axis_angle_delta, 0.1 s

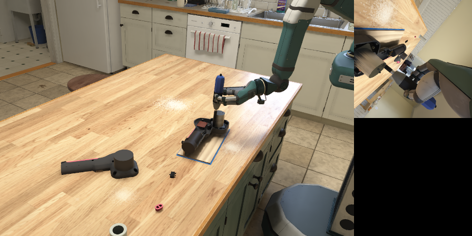R 490 416 179, 98 17 -13, -18 98 -8, 26, tips 15 26 124, 24 68 125, 6 67 125. Base. Camera 85 1429 653, 44 -76 -47, -85 -52 4

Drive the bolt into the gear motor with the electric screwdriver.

position: -0.1 -0.2 0.3; rotation: -0.77 0.63 -0.07 0.6; gripper: 1.1; thumb: 0.6 3.2 -1.2; index: -0.3 -2.1 -0.7; middle: 0.0 -1.3 -0.5
base: 0.0 0.0 0.0
